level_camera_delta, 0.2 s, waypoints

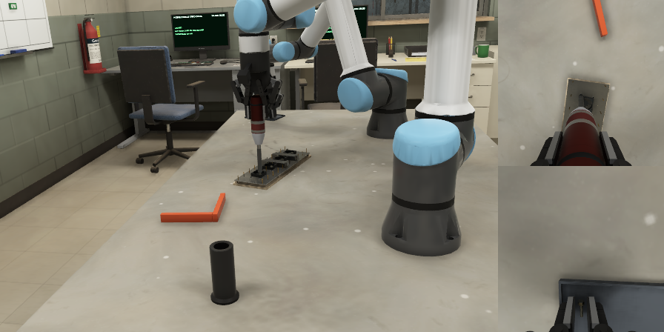R 75 433 2056, 10 99 -7, -83 13 55, 12. L 9 259 1268, 0 100 0, -94 0 35, 36. Camera 463, -2 31 95, 100 5 0

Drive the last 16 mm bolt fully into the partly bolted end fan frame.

R500497500 L500502500500500500491
